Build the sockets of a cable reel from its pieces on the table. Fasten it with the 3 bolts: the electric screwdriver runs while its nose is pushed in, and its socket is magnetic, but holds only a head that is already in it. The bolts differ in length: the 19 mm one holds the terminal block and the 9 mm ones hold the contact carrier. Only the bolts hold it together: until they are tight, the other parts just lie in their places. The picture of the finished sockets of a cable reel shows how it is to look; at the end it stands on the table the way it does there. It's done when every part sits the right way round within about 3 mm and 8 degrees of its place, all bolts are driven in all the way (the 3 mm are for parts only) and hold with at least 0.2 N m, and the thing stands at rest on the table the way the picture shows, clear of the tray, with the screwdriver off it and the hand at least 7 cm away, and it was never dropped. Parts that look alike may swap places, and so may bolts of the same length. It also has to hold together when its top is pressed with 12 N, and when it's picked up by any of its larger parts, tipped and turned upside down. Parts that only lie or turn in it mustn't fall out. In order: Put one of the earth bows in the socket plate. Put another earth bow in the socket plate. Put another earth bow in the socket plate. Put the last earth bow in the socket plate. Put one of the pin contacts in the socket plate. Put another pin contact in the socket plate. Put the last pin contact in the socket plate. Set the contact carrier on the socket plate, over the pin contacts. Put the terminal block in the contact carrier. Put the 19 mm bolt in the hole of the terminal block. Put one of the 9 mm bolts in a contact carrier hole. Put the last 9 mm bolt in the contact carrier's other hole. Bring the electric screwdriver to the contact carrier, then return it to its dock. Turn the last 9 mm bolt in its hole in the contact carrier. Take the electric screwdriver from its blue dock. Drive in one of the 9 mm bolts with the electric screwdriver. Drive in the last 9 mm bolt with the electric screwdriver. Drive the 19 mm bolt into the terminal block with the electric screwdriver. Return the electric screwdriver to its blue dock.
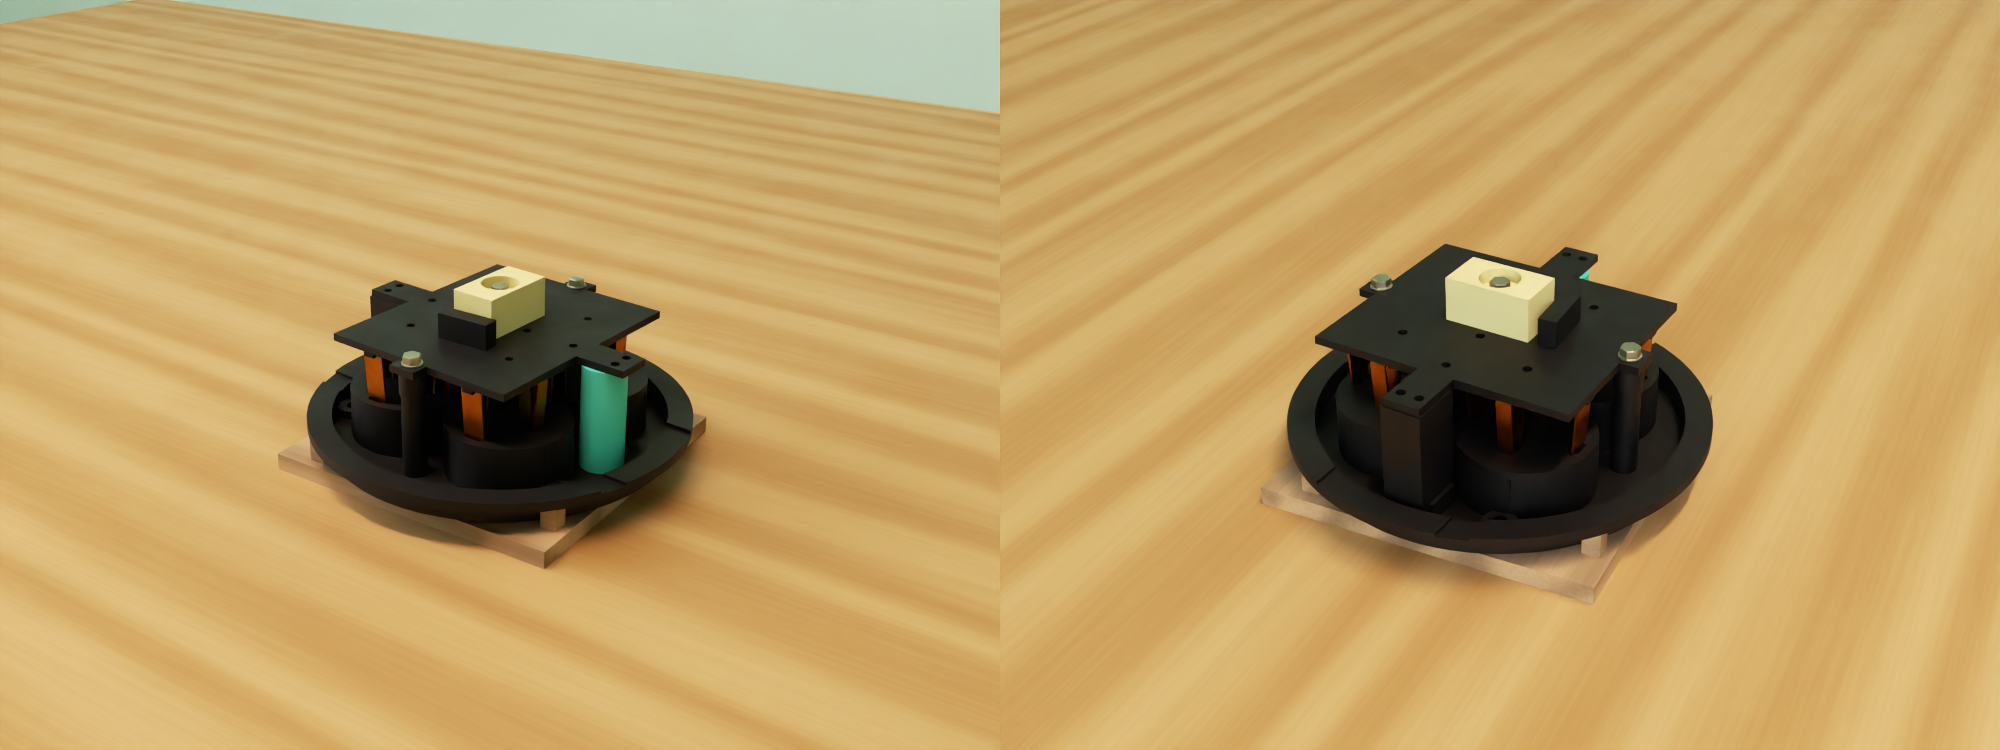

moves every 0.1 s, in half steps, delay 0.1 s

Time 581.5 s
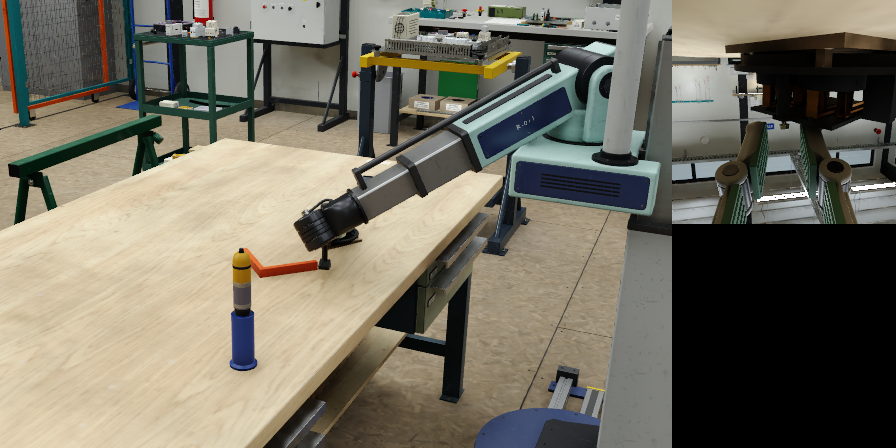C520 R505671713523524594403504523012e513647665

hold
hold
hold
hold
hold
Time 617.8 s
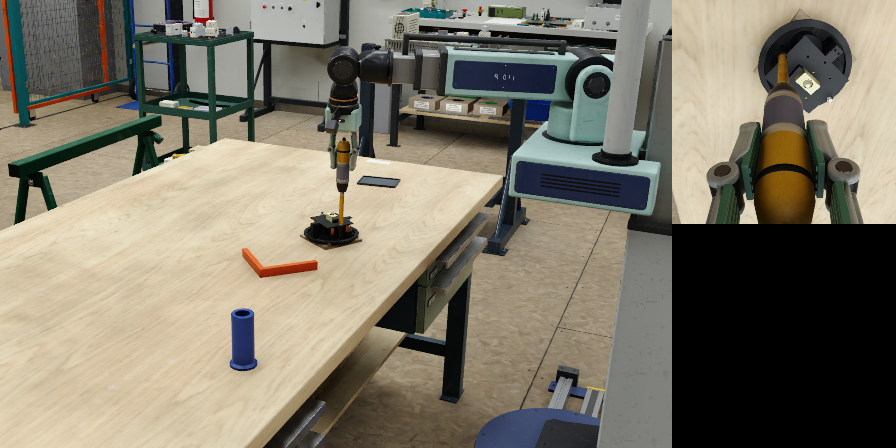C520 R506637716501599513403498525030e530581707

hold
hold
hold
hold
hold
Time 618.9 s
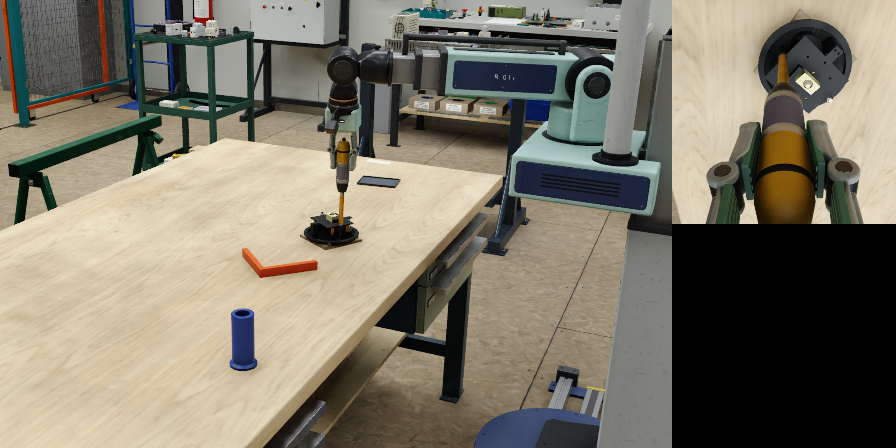C520 R506637716501599513403498525030e530581707

hold
hold
R500508503
hold
hold
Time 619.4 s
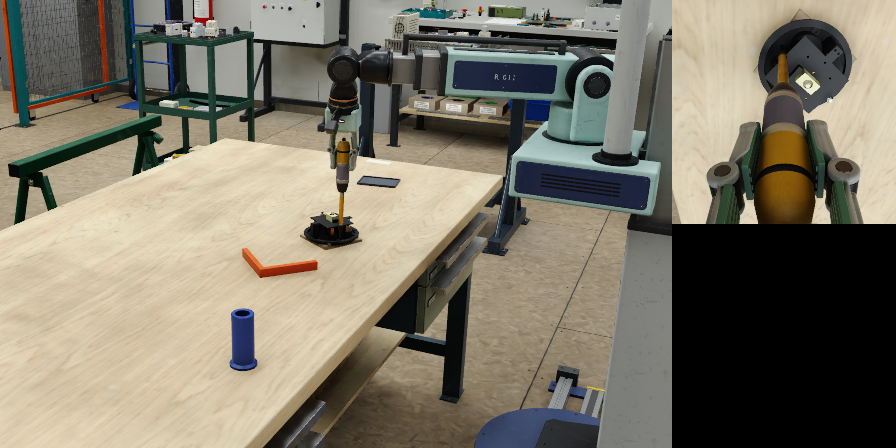C520 R506637716501599513403498525030e530581707

hold
R502510504
hold
hold
hold
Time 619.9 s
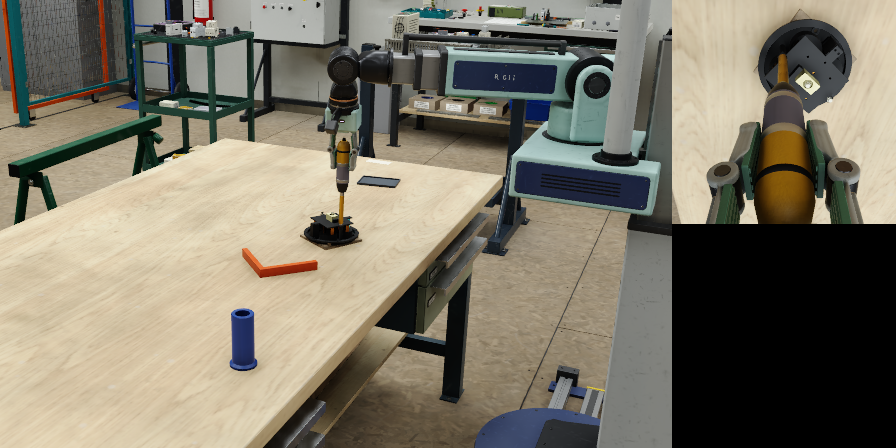C520 R506637716501599513403498525030e530581707

hold
hold
hold
R500508503
R500506503
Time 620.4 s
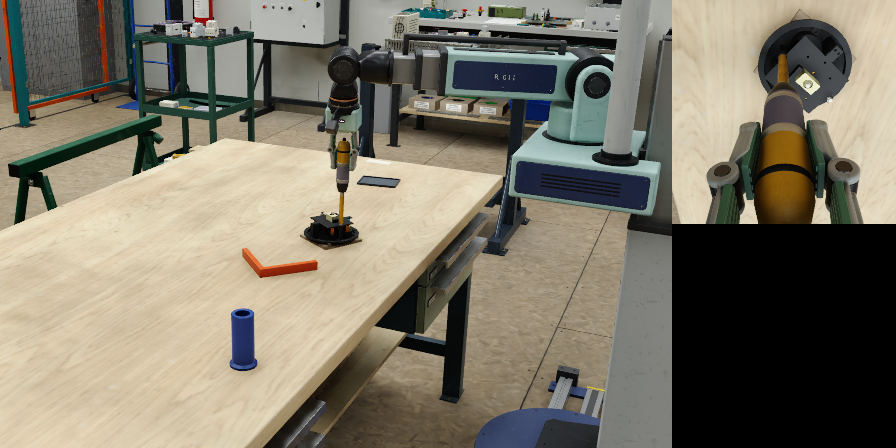C520 R506637716501599513403498525030e530581707

R500504503
hold
R500502503
hold
hold
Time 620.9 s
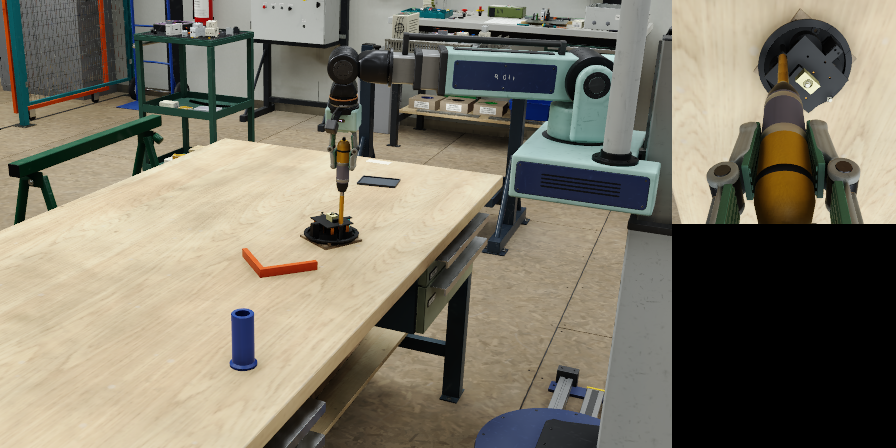C520 R506637716501599513403498525030e530581707

R502504504
hold
R502502504
hold
hold
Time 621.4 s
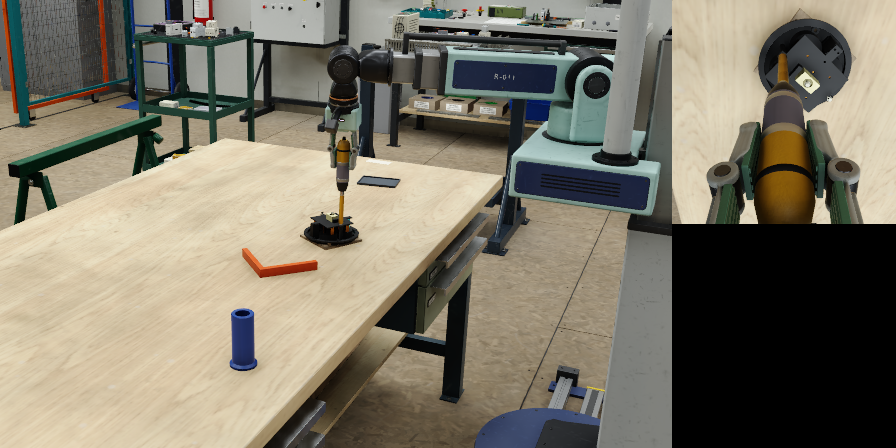C520 R506636716501599513403498525030e530581707

hold
hold
R500502503
hold
hold
hold
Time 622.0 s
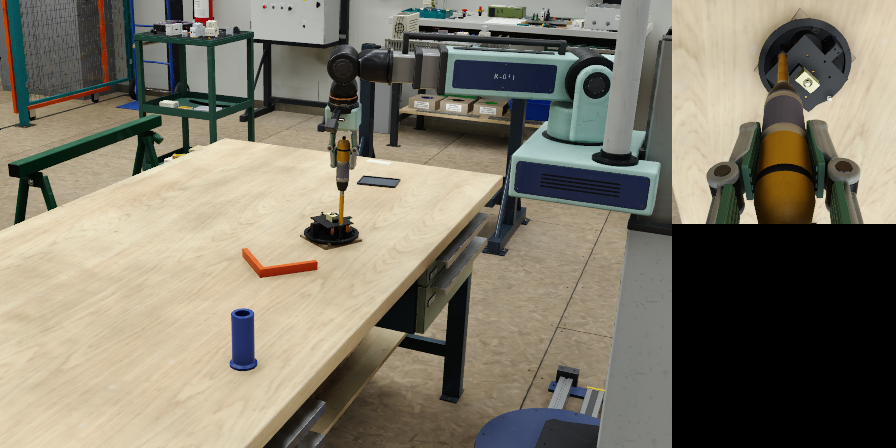C520 R506636716501599513403498525030e530580707

hold
hold
hold
R502504504
R502506504
R502508504
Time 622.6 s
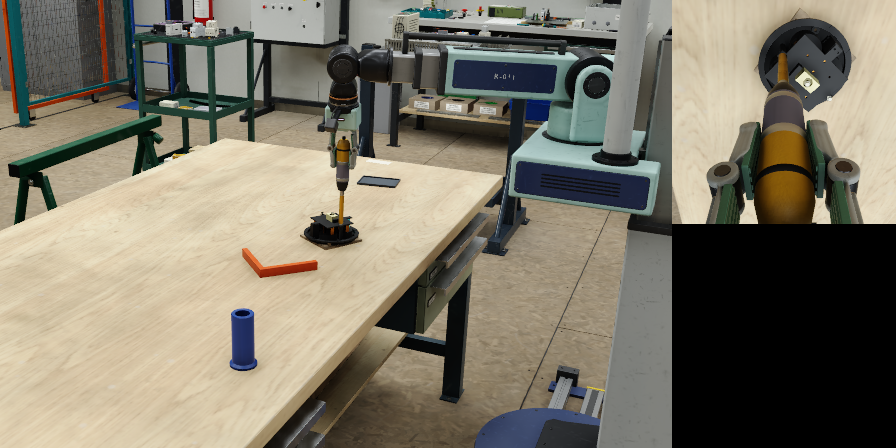C520 R506636716501599513403498525030e530581707

hold
R500508503
hold
R500508503
hold
